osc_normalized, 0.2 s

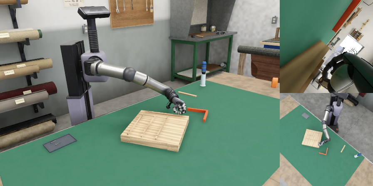R 628 -371 63, -25 -93 -26, 97 -26 -2, 0, tips 15 34 90, 16 45 91, 5 36 58, -8 35 51. Base. Camera 543 -1536 654, -11 92 -37, 99 10 -4

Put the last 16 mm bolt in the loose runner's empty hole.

[0.002, 0.001, -0.003, 0.000, 0.000, 0.000, 1.00, 0.000, 0.000, 0.000, 0.000, 0.000, 0.000, 0.000, 0.000, 0.000, 0.000, 0.000, 0.000, 0.000, 0.000, 0.000]
